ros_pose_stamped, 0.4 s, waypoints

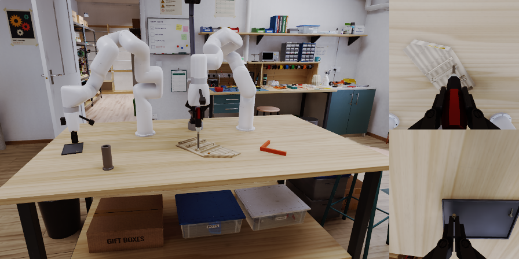R 203 -702 803, 0 -3 -100, 98 21 0, 2. L 407 -59 960, 1 0 -100, 0 -100 0, 28. Camera 1562 -283 1245, -94 17 -30, 17 98 0
right_pose: {position: {x: 0.2029, y: -0.7023, z: 0.8031}, orientation: {x: 0.628, y: 0.778, z: -0.010, w: 0.009}}
right_gripper: {position: 0.0018}
left_pose: {position: {x: 0.4067, y: -0.0588, z: 0.9596}, orientation: {x: 1.000, y: 0.001, z: 0.005, w: 0.000}}
left_gripper: {position: 0.0283}

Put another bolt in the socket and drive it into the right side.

right_pose: {position: {x: 0.2101, y: -0.6673, z: 0.8233}, orientation: {x: 0.474, y: 0.880, z: 0.014, w: -0.006}}
right_gripper: {position: 0.0000}
left_pose: {position: {x: 0.4069, y: -0.0590, z: 0.9608}, orientation: {x: 1.000, y: 0.001, z: 0.006, w: 0.000}}
left_gripper: {position: 0.0001}
